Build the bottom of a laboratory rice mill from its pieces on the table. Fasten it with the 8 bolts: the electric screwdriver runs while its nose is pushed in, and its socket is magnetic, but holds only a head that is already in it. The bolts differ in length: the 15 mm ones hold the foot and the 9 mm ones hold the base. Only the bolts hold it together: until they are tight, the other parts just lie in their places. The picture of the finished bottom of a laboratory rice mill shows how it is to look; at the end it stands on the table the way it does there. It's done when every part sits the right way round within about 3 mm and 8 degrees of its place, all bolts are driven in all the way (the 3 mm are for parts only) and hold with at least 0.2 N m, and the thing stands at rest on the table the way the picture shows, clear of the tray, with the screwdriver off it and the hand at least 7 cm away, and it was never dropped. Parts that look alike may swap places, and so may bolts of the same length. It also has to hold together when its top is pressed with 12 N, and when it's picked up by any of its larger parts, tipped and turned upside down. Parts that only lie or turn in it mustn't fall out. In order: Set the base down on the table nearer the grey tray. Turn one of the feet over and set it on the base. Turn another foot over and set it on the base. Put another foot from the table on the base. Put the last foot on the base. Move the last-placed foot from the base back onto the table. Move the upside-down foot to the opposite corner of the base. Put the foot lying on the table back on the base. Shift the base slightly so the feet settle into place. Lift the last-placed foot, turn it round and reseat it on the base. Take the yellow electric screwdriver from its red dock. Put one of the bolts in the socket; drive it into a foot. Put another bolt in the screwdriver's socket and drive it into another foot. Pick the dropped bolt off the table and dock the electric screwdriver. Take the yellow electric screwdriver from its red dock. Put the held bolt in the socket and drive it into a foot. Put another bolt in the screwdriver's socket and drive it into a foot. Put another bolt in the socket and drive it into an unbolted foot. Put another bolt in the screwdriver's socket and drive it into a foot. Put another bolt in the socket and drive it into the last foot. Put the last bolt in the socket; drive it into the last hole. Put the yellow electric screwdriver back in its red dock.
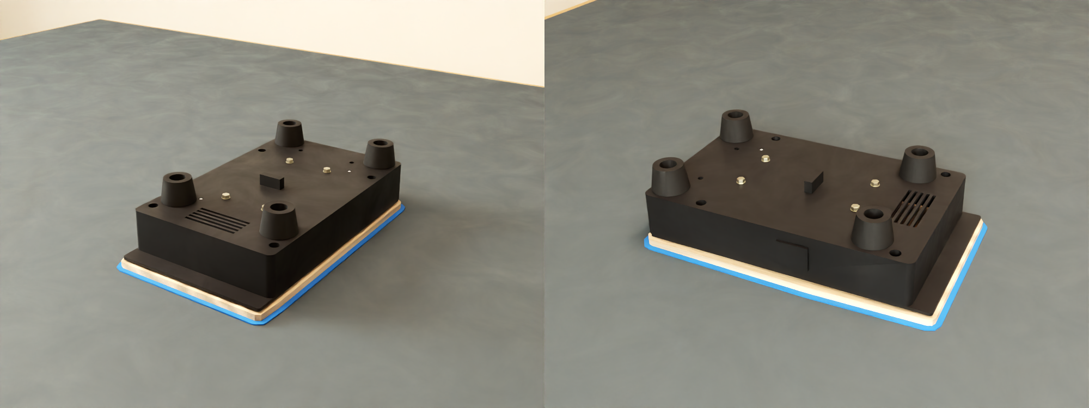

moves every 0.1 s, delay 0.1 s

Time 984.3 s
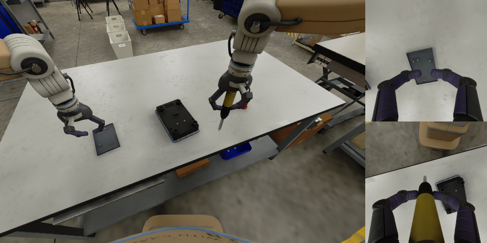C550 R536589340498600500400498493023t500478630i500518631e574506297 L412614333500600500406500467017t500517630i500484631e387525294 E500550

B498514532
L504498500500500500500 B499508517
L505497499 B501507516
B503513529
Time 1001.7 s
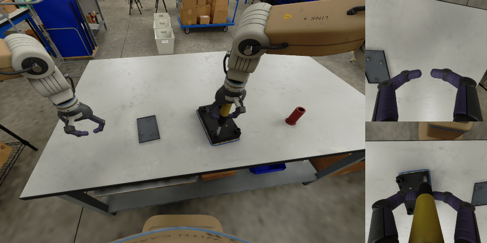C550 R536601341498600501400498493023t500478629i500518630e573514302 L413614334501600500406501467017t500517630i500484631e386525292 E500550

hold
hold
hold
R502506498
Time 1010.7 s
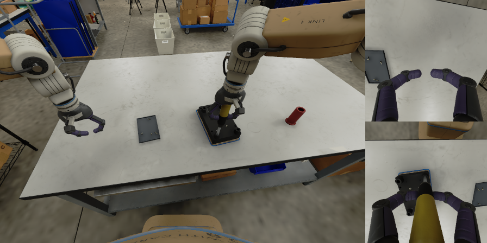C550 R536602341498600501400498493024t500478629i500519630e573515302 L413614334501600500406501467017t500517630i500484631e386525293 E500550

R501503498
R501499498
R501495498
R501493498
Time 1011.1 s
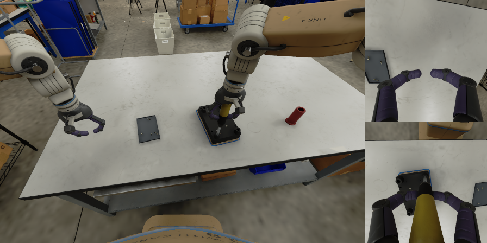C550 R536601341498600501400498493024t500478629i500518630e573514302 L413614333501600500406501467017t500517630i500484631e386525292 E500550

R501490498t500520489i500471480
R501484498t500520488
R501481497
R501479498
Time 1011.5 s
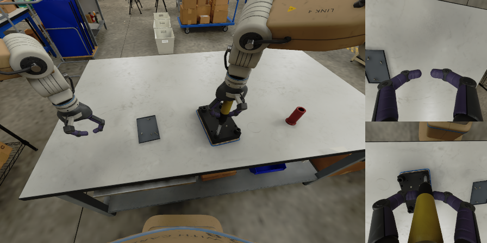C550 R536597340498600501400498493023t500478630i500518631e573512301 L413614333501600500406501467017t500517630i500484631e386525292 E500550

R501480498
R501485498
R501491498e495493497
hold
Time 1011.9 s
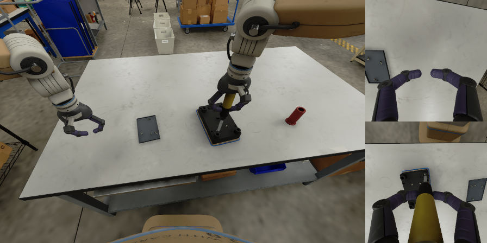C550 R536590340498600501400498493023t500478630i500518631e573508299 L413614333501600500406501467017t500517630i500484631e386525292 E500550

R501497498
hold
hold
B500499499
B498495489
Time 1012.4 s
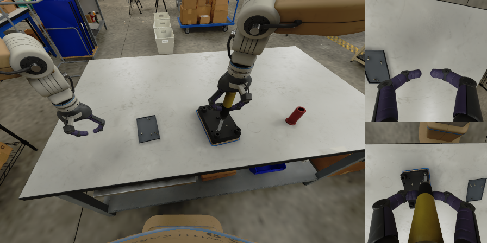C550 R536589340498600500400498493023t500478630i500518631e572506299 L413614333501600500406501467017t500517630i500484631e386525292 E500550

B496487472
B494481458
B494479456
B495483464
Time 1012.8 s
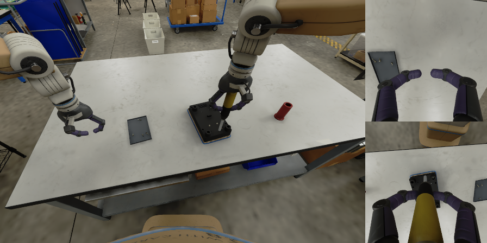C550 R537590340498600500400498493023t500478630i500518631e574506298 L414614333501600500406501467017t500517630i500484631e387525292 E500550

B497491481
B500493485
B502488473
B502482460
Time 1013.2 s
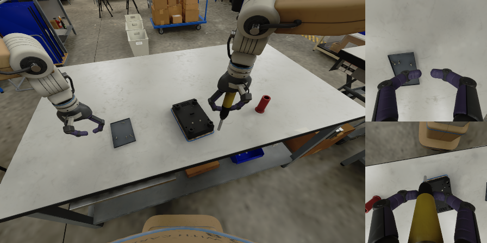C550 R535589340498600501400498493023t500478630i500518631e572506299 L413614333501600500406501467017t500517630i500484631e386525292 E500550

B502481456
B502484464
B501491481
hold
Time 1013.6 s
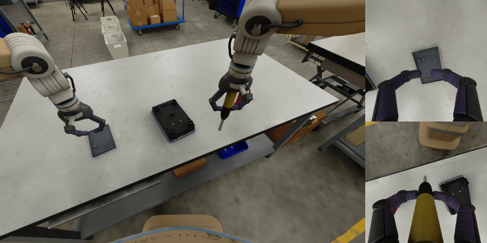C550 R536590340498600500400498493023t500478630i500518631e571506298 L413613333500600500406500467017t500517630i500484631e384525292 E500550

hold
R499498499
hold
hold
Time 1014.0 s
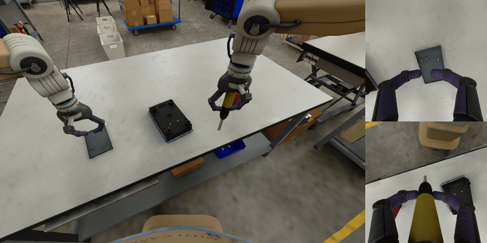C550 R536589340498600501400498493023t500478630i500518631e573506299 L413614333501600500406501467017t500517630i500484631e386525292 E500550

hold
hold
hold
hold
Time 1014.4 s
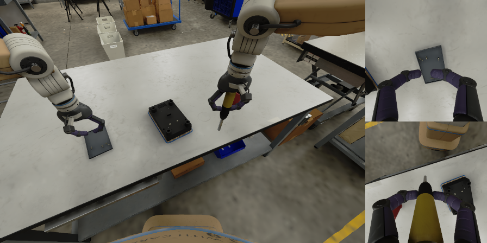C550 R536590340498600500400498493023t500478630i500518631e572506299 L413614333501600500406501467017t500517630i500484631e386525292 E500550

hold
hold
hold
hold
hold
Rt500520487
hold
hold
hold
hold
hold
hold
hold
hold
Ri500471480
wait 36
R500497498500501502500 L501503499
R499496498500502505500 L501509499
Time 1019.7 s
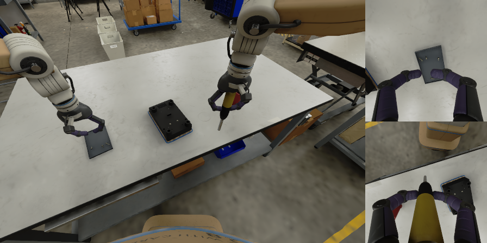C550 R536589340498600500400498493023t500478630i500518631e572506299 L413614333501600500406501467017t500517630i500484631e386525292 E500550

R497496498500503510500 L501518500
R494496498499504515500 L502525500
R493497496499505519500 L501526500
R490497495500506522500 L500523500
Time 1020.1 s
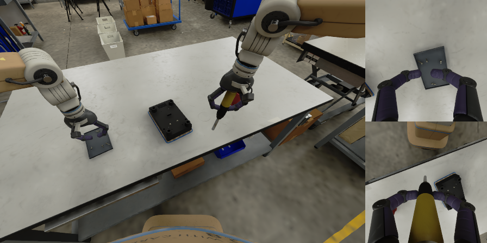C550 R533589340481598500402481498023t500478630i500518631e581508299 L413623334501600500406501467017t500517630i500484631e387529293 E500550

R489498494500507523500 L501520499
R488499494500507523500 L501516498
R486501493501507524500 L500512498
R484503491502507525500 L500508498
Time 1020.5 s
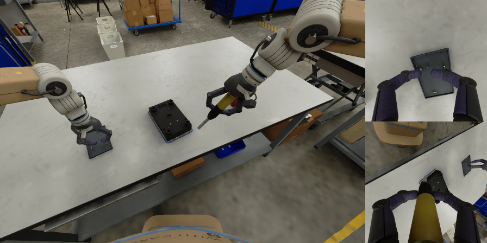C550 R526589338450587505414450507023t500478630i500518631e599518296 L413632334501600500406500467017t500517630i500484631e388535294 E500550

R484505490503507524500 L500503498
R483507490504507524500e526538485
R480509490504507524500
R478510489505507524500
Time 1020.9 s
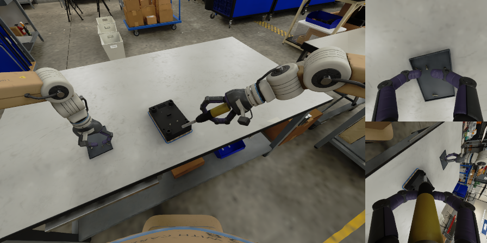C550 R518592335425564515437423512023t500478630i500518631e613535290 L413635334501600500406501467017t500517630i500484631e388538295 E500550

R477512488505507524500
R474511487506507524500
R471512487507507524500
R468513488507507523500e483553492
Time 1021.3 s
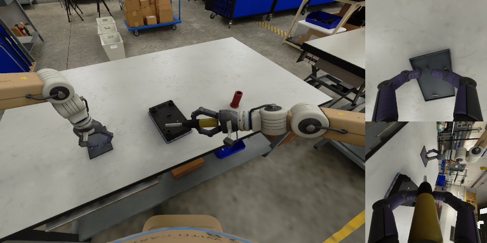C550 R507597331410534527468406510023t500478630i500518630e616555283 L413635334501600500406501467017t500517630i500484631e388537295 E500550

R470513489507507521500 L500499499
R473512490507506518500i500472481
R479508492505505514500
R486505493504503509500
